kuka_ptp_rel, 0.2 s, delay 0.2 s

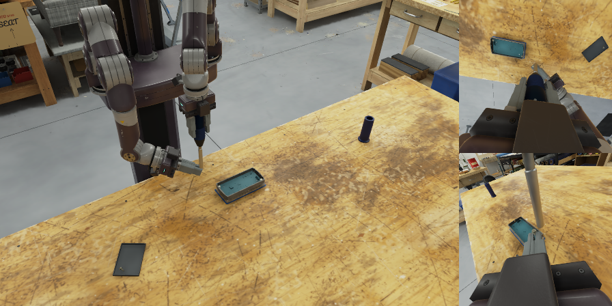R joints 7 31 79 75 -60 -72 -5, 408 -45 899, 53 76 -37, 82 -58 -1, 3. L joints -32 29 9 91 0 50 32, 430 -41 1078, 0 0 -100, 0 -100 0, 37. Torso joints 782. Base. Camera 1256 -453 1767, -65 41 -65, 53 85 0

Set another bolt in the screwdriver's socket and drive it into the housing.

R: PTP_REL {A1 0.55, A2 0.04, A3 -0.67, A4 -0.17, A5 -0.77, A6 0.44, A7 0.70}
R: GRIP(0.0)
L: GRIP(27.5)
